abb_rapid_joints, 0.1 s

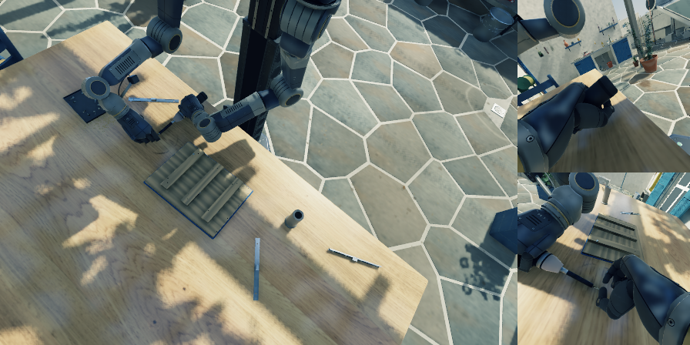R joints 9 21 -16 63 47 -92 -73, 403 -72 30, -32 6 -95, 12 99 2, 1, tips 17 35 106, 18 59 108, 7 45 69, -10 41 61, -22 39 55. L joints 10 -7 -32 74 64 -79 -93, 197 -80 6, -33 -39 -86, 10 89 -44, 0, tips 36 -63 103, 20 -35 71, 5 -34 71, -9 -29 67, -21 -28 65. Torso joints 660. Base. Camera 665 458 907, -42 -15 -89, -63 76 17
T_ROB_R: MoveAbsJ [8.6,21.4,-15.8,62.9,46.9,-92.2,-73.3], vmax, fine, tool0;
T_ROB_R: g_MoveTo 1.4;
T_ROB_R: Set_thumb [17.5,35.3,106.4];
T_ROB_R: Set_index [18.3,58.9,107.7];
T_ROB_R: Set_middle [6.7,44.5,68.6];
T_ROB_R: Set_ring [-9.9,41.1,61.3];
T_ROB_R: Set_little [-21.9,39.2,55.5];
T_ROB_L: MoveAbsJ [10.3,-6.8,-32.5,73.7,63.8,-79.0,-92.9], vmax, fine, tool0;
T_ROB_L: g_MoveTo 0.0;
T_ROB_L: Set_thumb [36.0,-63.2,103.0];
T_ROB_L: Set_index [19.7,-35.5,70.9];
T_ROB_L: Set_middle [5.4,-34.1,70.7];
T_ROB_L: Set_ring [-9.0,-29.4,66.6];
T_ROB_L: Set_little [-20.9,-28.4,65.5];
Set_torso [659.5];
Set_base [0.0,0.0,0.0];

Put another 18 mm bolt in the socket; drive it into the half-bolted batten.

T_ROB_R: MoveAbsJ [8.5,21.4,-15.7,63.8,47.0,-93.0,-72.6], vmax, fine, tool0;
T_ROB_R: Set_thumb [17.4,35.4,106.5];
T_ROB_R: Set_index [18.2,58.9,107.7];
T_ROB_R: Set_middle [5.9,44.2,72.7];
T_ROB_R: Set_ring [-9.9,41.1,63.3];
T_ROB_R: Set_little [-20.9,39.2,57.5];
T_ROB_L: MoveAbsJ [10.2,-9.8,-31.4,79.0,61.3,-80.6,-90.9], vmax, fine, tool0;
T_ROB_L: Set_thumb [34.4,-65.8,101.9];
T_ROB_L: Set_index [21.6,-43.5,55.9];
T_ROB_L: Set_middle [5.2,-42.2,56.7];
T_ROB_L: Set_ring [-10.7,-41.5,54.7];
T_ROB_L: Set_little [-21.3,-40.3,44.5];
Set_base [0.0,0.1,0.0];
